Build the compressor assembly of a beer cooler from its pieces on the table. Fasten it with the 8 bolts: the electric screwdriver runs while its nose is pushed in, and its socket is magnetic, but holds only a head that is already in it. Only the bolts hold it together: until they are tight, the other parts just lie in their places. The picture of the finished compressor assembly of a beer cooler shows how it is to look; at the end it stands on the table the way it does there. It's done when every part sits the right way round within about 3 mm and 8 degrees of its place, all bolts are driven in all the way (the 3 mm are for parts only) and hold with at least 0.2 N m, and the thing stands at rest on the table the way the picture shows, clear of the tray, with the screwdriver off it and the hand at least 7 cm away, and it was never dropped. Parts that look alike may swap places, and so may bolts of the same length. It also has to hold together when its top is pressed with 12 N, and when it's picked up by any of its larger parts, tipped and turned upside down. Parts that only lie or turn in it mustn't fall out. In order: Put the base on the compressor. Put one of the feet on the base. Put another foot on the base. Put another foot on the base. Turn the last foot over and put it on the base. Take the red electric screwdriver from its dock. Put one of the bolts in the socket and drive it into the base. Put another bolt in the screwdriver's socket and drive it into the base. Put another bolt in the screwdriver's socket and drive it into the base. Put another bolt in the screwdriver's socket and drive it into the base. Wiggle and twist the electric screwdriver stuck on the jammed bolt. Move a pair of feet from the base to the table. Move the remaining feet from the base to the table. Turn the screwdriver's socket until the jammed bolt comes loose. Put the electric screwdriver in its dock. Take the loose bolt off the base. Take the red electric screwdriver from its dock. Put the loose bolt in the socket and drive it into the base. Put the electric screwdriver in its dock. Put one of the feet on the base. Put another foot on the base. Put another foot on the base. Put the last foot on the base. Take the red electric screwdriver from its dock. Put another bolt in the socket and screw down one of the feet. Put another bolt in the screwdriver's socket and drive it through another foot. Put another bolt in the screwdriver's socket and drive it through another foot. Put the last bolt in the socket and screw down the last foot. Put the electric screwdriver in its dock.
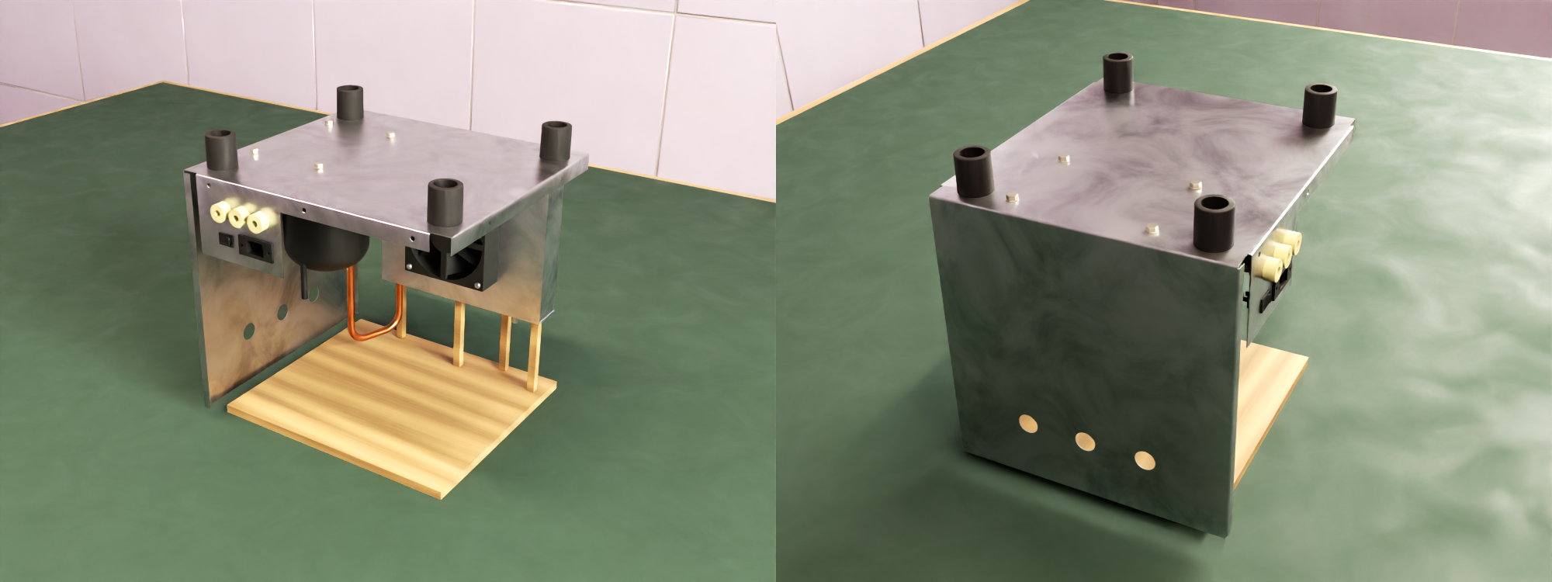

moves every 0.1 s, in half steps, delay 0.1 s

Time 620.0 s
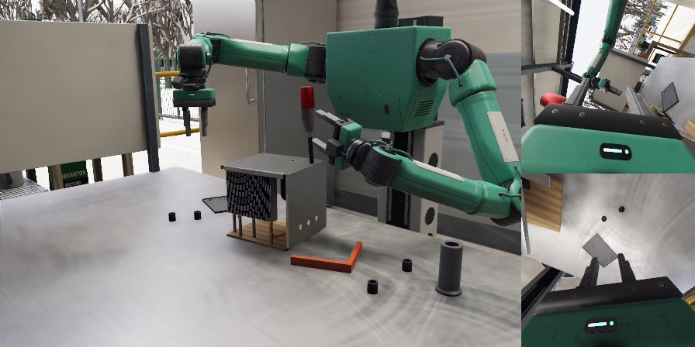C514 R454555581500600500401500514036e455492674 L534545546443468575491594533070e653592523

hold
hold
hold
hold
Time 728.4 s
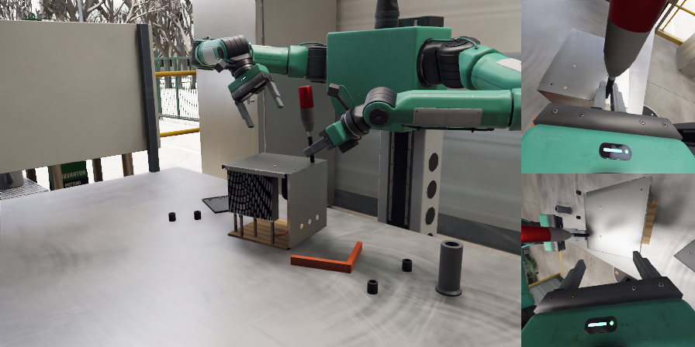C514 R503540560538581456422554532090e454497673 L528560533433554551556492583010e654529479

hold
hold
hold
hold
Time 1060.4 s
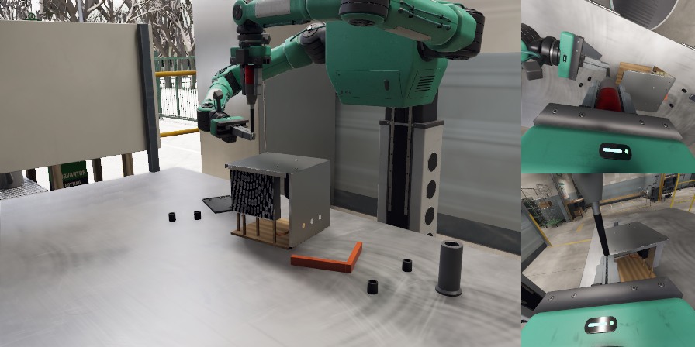C514 R494557582565518426425499434001e469524712 L494527582500600501584500446034e559472515

L501498501500462500500
L501498501500462500500
R503498500 L503498500500462500500
L503496500500462500500
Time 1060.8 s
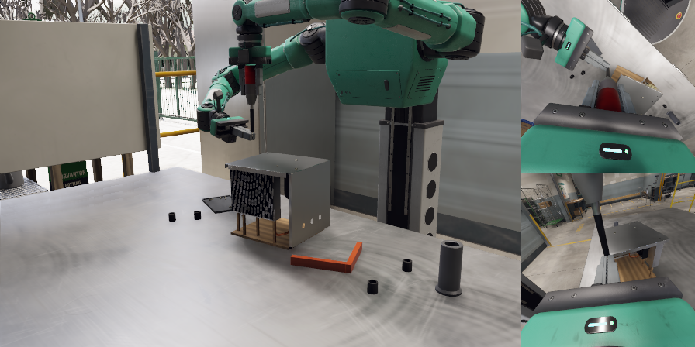C514 R494557582565518426425499434001e469524712 L494527583500600500595500468034e558471515

L504496499500462500500
L504496499500462500500
L504496499500462500500
L503496500499462499500
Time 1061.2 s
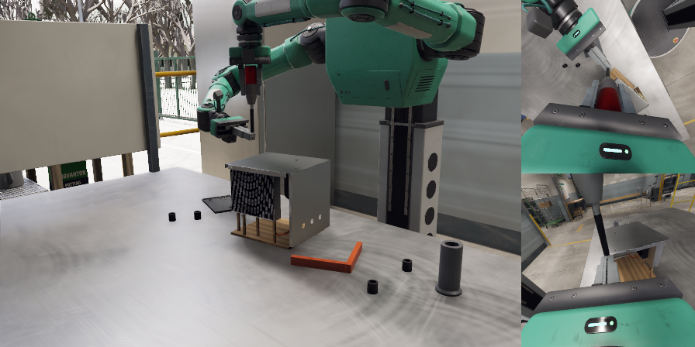C514 R494557582565518426425499434001e469524712 L494527582500600500600500497034e559470515

L503496500499468499500
L503498500500488500500
L504498499500510500500
L504498499500526500500
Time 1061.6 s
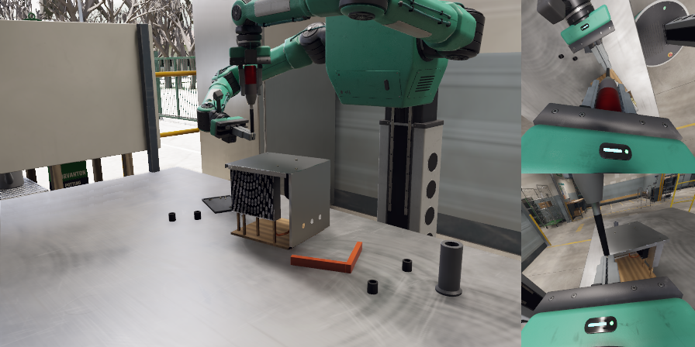C514 R494557582565518426425499434001e469524712 L494527582500600500600500507034e559469516

L504496499500530500500
L504494499500520500500
L506494500
hold
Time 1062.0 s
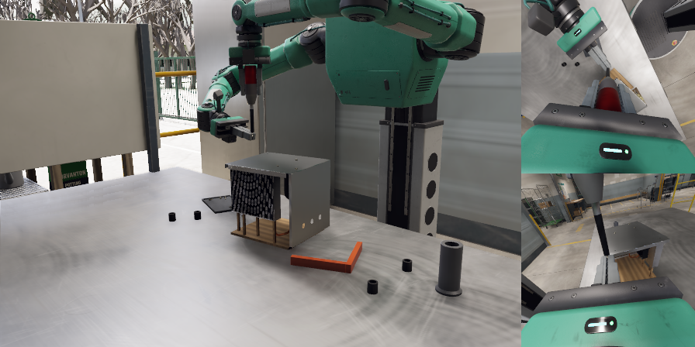C514 R494557582565518426425499434001e469524712 L494527582500600500600500492034e559470515

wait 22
L504498499
L504500499
hold
R503498500499500501514
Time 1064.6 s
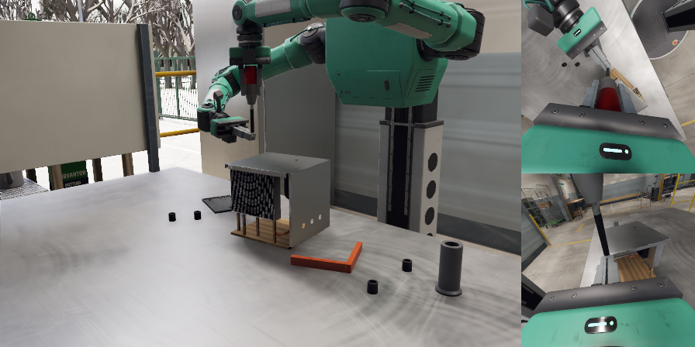C514 R494557582565518426425500434001e469524712 L494528582500600501600500492034e559470515

R503498500499500501512
R503498500500500500500
hold
R501496501
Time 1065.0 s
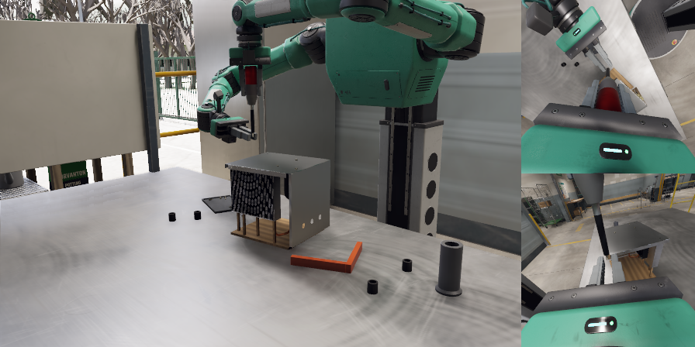C514 R494557582565518426425499434013e469524712 L494528582500600500600500492034e559470515

R500496506 L504492499
R495496510 L509486495
R491494516 L518484481
R488494519 L532486464
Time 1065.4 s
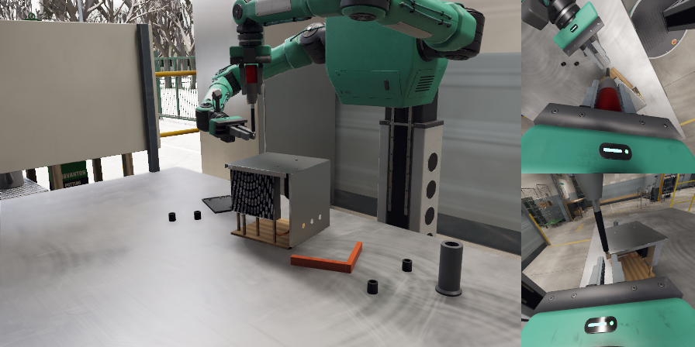C514 R492556584565518426425499434013e470523714 L495526581500600500600500492034e560469514

R491496514 L545490446
R495498507 L556498431
R503496495500498500500 L562504423
R514496482501494501500 L567506419
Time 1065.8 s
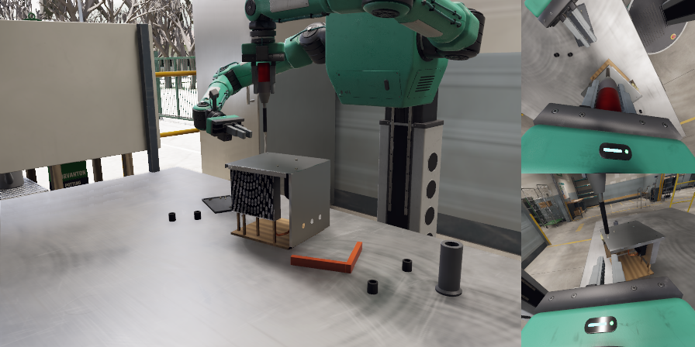C514 R490556586566518427426499433013e470522715 L506526567500600500600500492034e573469501

R526494466501490501500 L566504417
R537492451501486501500 L564504416
R547492436501480501500 L564506416
R552490424501476501540e473524398 L564506419
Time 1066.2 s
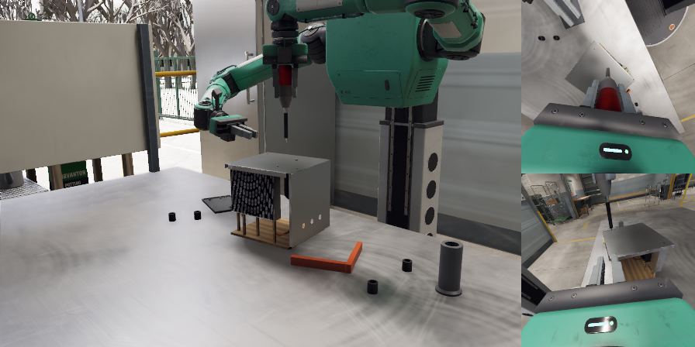C514 R497555576573519434433499426013e466527703 L520528548500600500600500492034e591472488

R557490417503476503540 L561508424
R558488415501476504540 L553510434
R560488417501476504527 L542516451
R558490415503476503500 L527518470
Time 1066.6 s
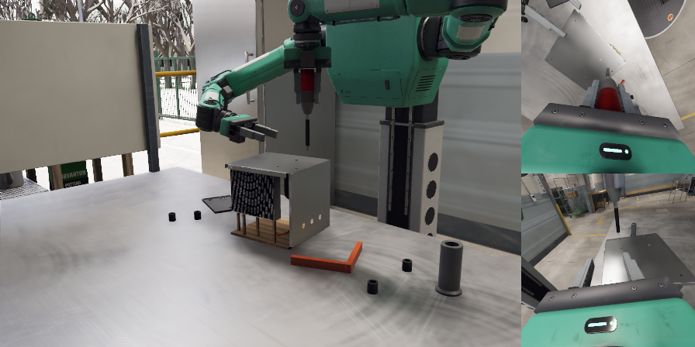C514 R509553557583522449448499414064e462531678 L531531534500600501600500492034e607475481

R556492415501476501500e502506370 L513518488
R551494422501478501500 L506516497
R543492434500482503500 L504510502
R535492450500486503500 L504504502
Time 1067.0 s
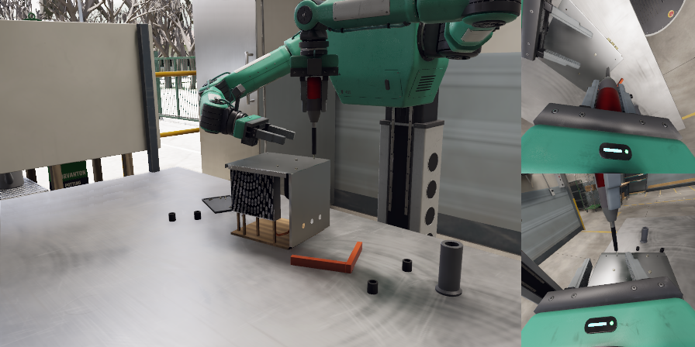C514 R520552540591523464463500407064e464532653 L532535532500600500600500492034e609477480

R524492467501490501500 L503498503
R514496482501494501500
R505496493
hold
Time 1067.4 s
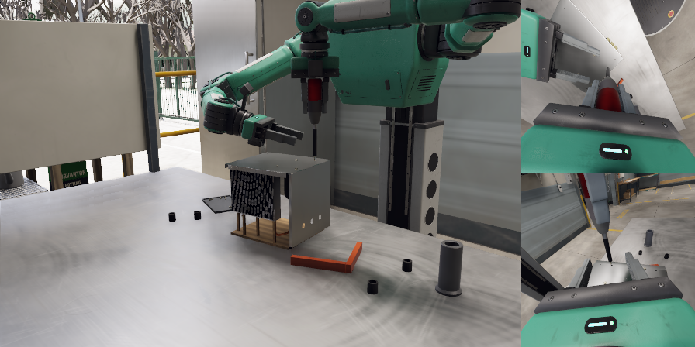C514 R523551535592524470469500405064e465531644 L532535532500600500600500492034e609477480

R501498501
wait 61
L501498501
L503500500
L503502500
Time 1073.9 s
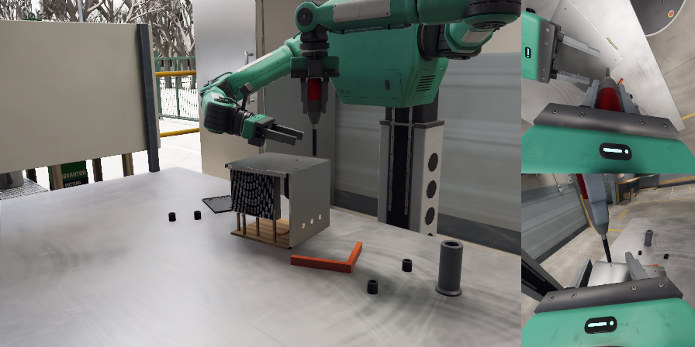C514 R523551535592524469468500405064e465531644 L532536532500600500600500492034e609477480

L501502501
L501502501e499498501
L503502503
L503500503
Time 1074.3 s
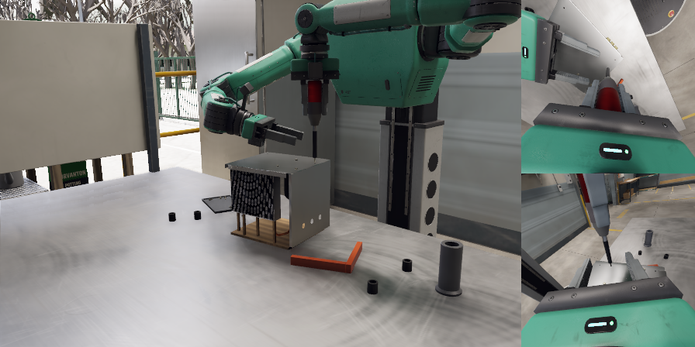C514 R523551535592524469468500405064e465532644 L533537532500600500600500492034e609477480

hold
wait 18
L501498501
hold
L501500501
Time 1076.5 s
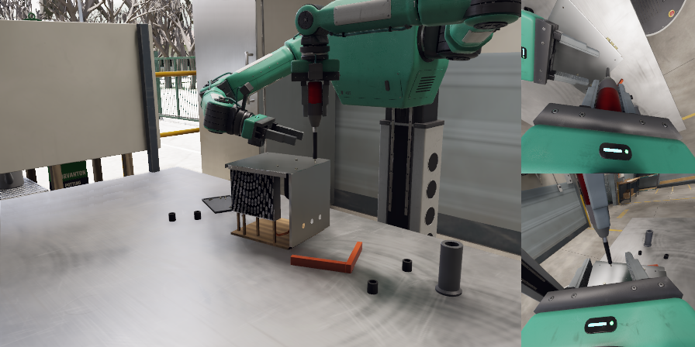C514 R523551535592524469468500405064e465532644 L533537532500600500600500492034e609477480

hold
L501500501
hold
hold
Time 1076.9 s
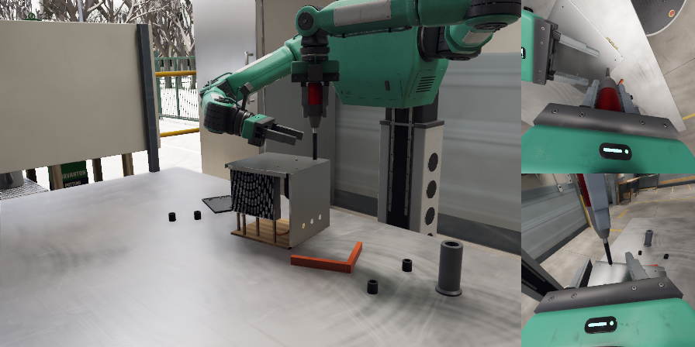C514 R523551535592524469468500405064e465532644 L533538532500600500600500492034e609478480

hold
hold
hold
hold
hold
hold
hold
hold
hold
hold
hold
hold
hold
hold
hold
hold
hold
hold
hold
hold
L500496503
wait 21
L501498501
R501502501 L501500501
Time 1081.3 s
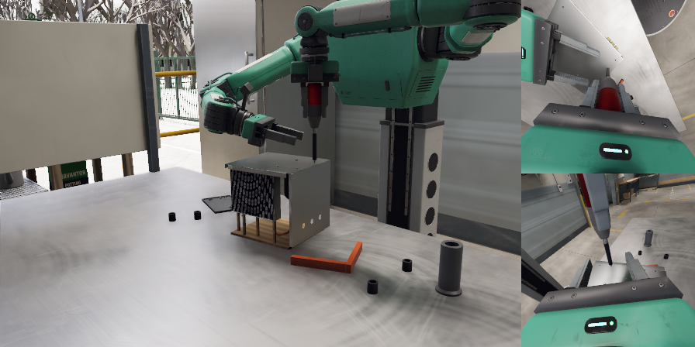C514 R523551535592524469468500405064e465532644 L532538532500600500600500492034e609478480

R501504501 L503504503
R503504503
hold
L501500501
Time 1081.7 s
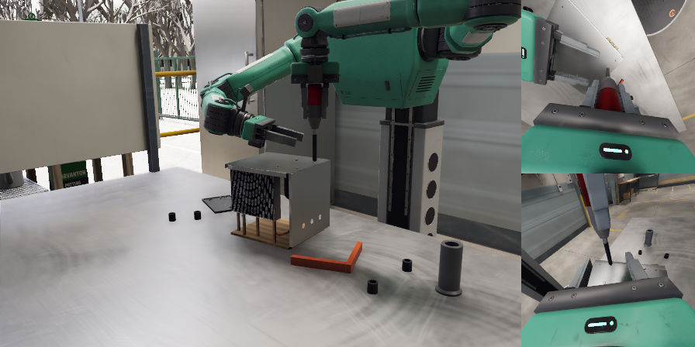C514 R524552535592524469468500405064e466532644 L532538532500600500600500492034e609478480

hold
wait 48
R501504501 L501506501
R501508501 L501510501
R501508501 L501510501
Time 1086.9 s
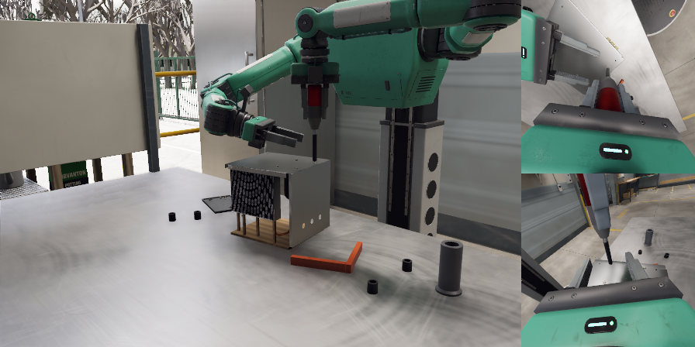C514 R524553535592524469468500405064e466533644 L532539532500600500600500492034e609478480

hold
L501506501
hold
hold
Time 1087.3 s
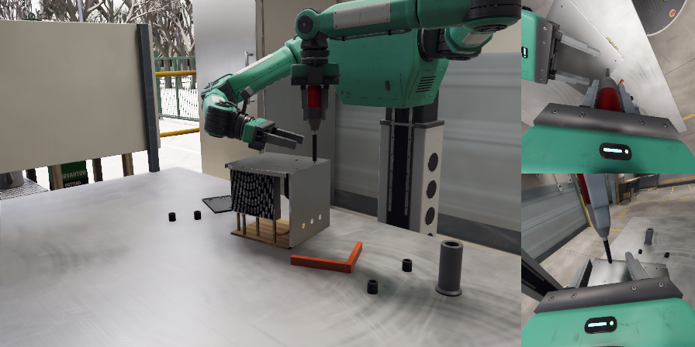C514 R524554535592524469468500405064e466533644 L532539532500600500600500492034e609479480

hold
hold
hold
hold
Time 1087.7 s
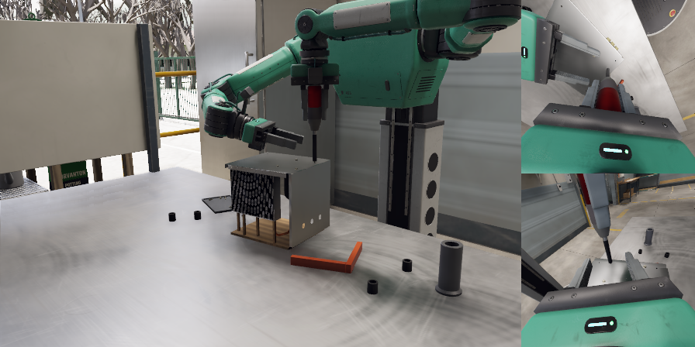C514 R524554535592524469468500405064e466533644 L532539532500600500600500492034e609479480

hold
hold
hold
hold
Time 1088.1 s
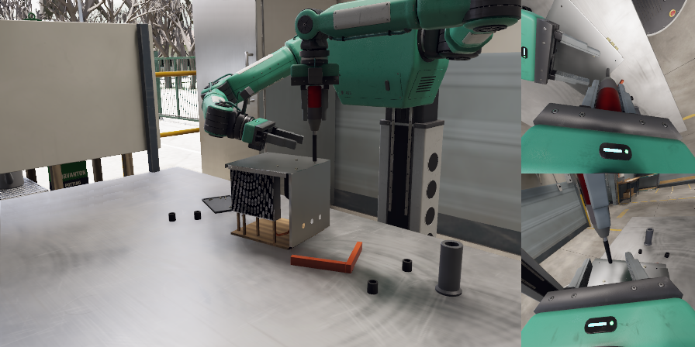C514 R524554535592524469468500405064e466533644 L532540532500600500600500492034e609479480

hold
hold
hold
hold
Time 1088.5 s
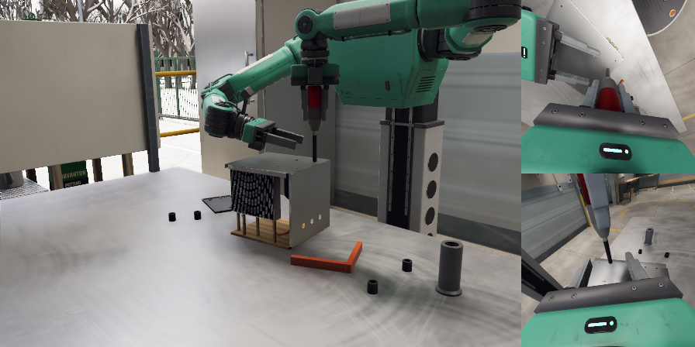C514 R524554535592524469468500405064e466533644 L532540532500600500600500492034e609479480

hold
L501504501
L501506501
hold
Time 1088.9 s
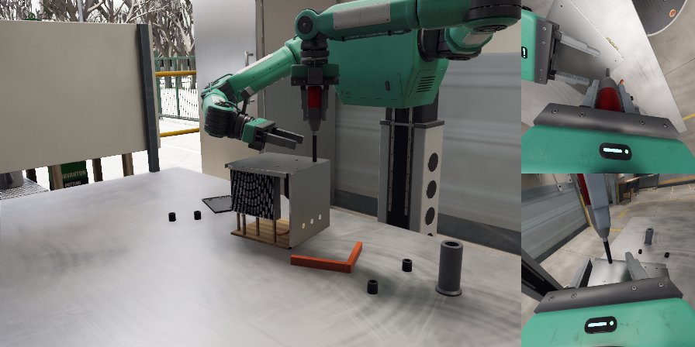C514 R524554535592524469468500405064e466533644 L532540532500600500600500492034e609479480

L501506501
L501506501
hold
L501506501
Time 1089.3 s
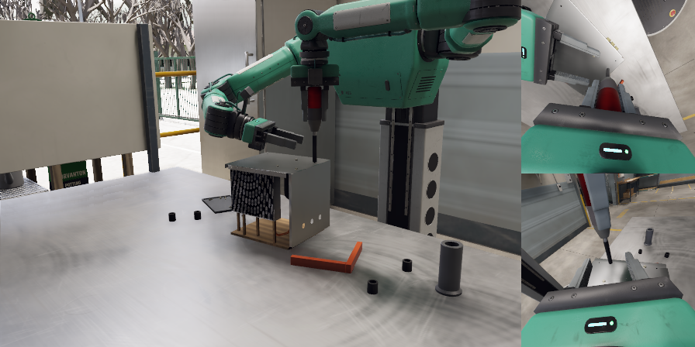C514 R524554535592524469468500405064e466533644 L532540532500600500600500492034e609479480

hold
hold
hold
hold
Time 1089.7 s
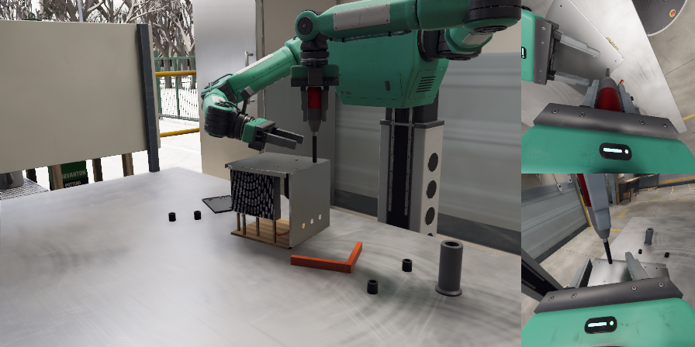C514 R524554535592524469468500405064e466533644 L532540532500600500600500492034e609479480

hold
hold
Le497540497
L501506501
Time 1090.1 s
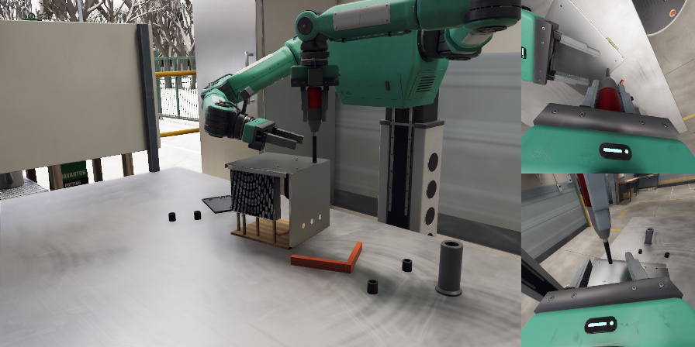C514 R524554535592524469468500405064e466533644 L532540532500600500600500492034e609482479

hold
hold
hold
L501506501
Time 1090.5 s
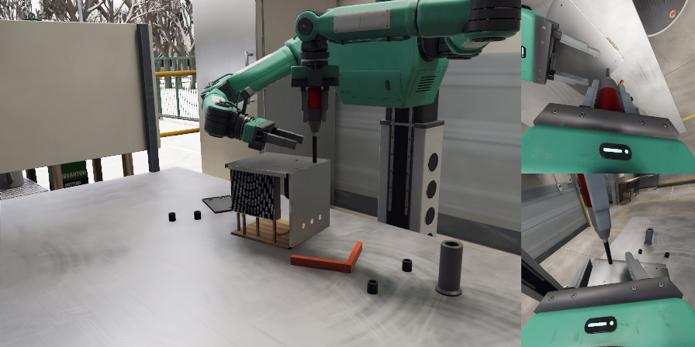C514 R524554535592524469468500405064e466533644 L532540532500600500600500493034e609484479

hold
hold
hold
L501506501
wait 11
L501504501
L501500501
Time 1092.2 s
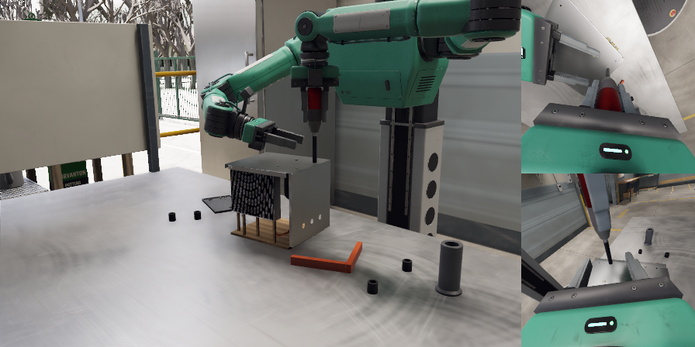C514 R524554535592524469468500405064e466533644 L532541532500600500600500492034e609484479

L501494501
L501490501
L503490503
L503488503
